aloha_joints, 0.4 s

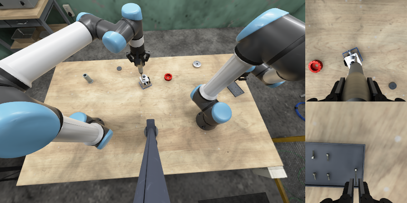R joints -61 8 129 137 90 5, 384 -726 57, 0 1 -100, 91 41 0, 8. L joints 33 -2 99 98 90 33, 385 46 295, 0 0 -100, 0 100 0, 37. Camera -103 -4 839, 38 -2 -92, -6 -100 0
[0.583, -0.027, 1.735, 1.711, 1.573, 0.580, 0.44, -1.064, 0.137, 2.254, 2.391, 1.575, 0.089, 0.09]

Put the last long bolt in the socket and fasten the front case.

[0.583, -0.025, 1.747, 1.726, 1.573, 0.580, 0.33, -1.064, 0.137, 2.254, 2.391, 1.575, 0.089, 0.10]
